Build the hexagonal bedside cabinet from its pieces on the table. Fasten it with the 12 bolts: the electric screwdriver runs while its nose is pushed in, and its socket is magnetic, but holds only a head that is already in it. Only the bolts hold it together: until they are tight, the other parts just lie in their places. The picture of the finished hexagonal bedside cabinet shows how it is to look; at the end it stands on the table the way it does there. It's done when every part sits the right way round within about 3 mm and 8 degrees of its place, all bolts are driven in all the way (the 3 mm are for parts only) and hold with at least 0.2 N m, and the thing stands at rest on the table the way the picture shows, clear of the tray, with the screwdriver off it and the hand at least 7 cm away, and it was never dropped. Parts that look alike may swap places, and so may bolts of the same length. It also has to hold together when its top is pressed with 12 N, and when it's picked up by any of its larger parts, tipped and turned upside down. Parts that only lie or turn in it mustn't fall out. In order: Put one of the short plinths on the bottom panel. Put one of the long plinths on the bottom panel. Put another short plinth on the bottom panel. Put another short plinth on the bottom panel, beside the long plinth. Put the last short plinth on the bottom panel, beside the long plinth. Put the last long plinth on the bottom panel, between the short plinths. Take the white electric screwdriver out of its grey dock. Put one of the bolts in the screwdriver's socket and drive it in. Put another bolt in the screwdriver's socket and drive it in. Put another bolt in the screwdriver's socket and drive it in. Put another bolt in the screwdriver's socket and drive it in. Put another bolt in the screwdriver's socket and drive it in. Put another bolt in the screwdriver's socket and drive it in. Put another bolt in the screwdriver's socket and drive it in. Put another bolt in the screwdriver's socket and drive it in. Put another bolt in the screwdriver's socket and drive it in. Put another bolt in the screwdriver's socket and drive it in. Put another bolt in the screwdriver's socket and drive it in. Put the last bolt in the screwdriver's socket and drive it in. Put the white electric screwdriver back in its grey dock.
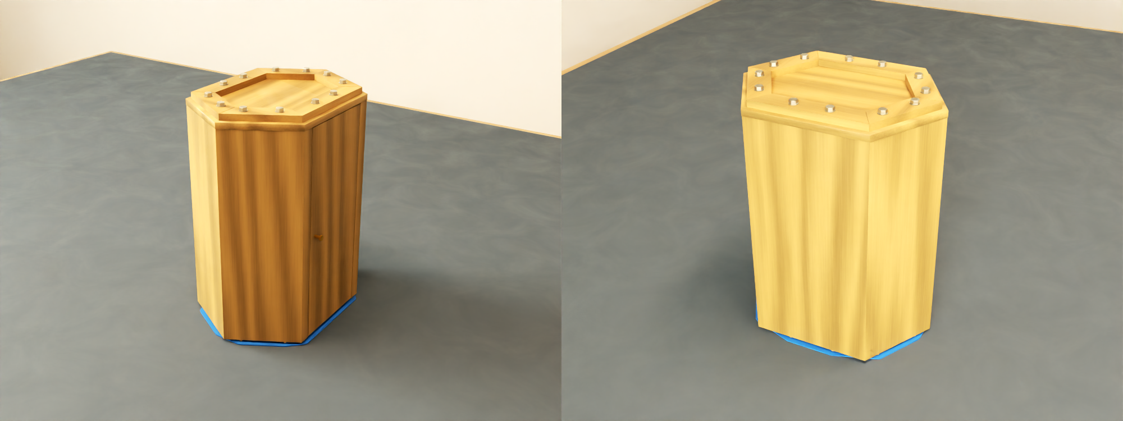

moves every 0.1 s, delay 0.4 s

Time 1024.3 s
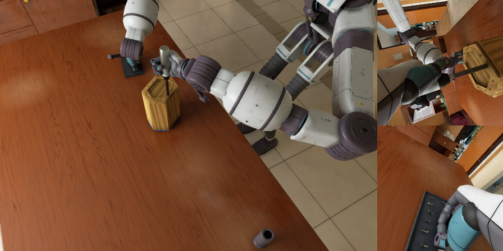C557 R430755510500600502492498600000t524550633i528567635m509554589e467658578 L461675422409541503495495400000t583382597i531453595m507459579e609665351

Rm500501498
hold
L499505500
Rm500500501e518568518 Li501499492
hold
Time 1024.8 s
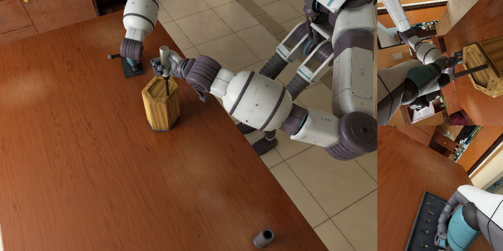C557 R430755510500600502492498600000t524550632i528566634m509554583e467658578 L461675422409541502495495400000t583381597i531454594m507460577e609665351

L499505501
hold
R500502499
hold
hold
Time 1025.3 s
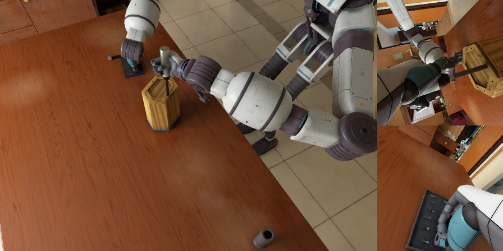C557 R430755508501600502491498600000t524550632i528566634m509555583e470671581 L461676422409541503495496400000t582381597i531454594m507460577e609665351

hold
hold
hold
hold
hold
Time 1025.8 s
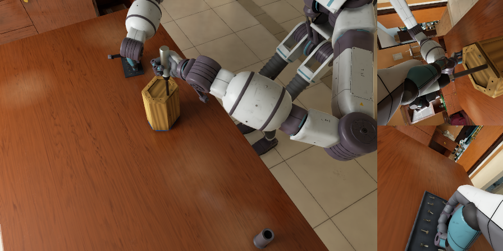C557 R430755510500600502492498600000t524550632i528566634m509555583e472675582 L461676422409541503495495400000t583381597i531454594m507460577e609665351

hold
hold
hold
hold
hold
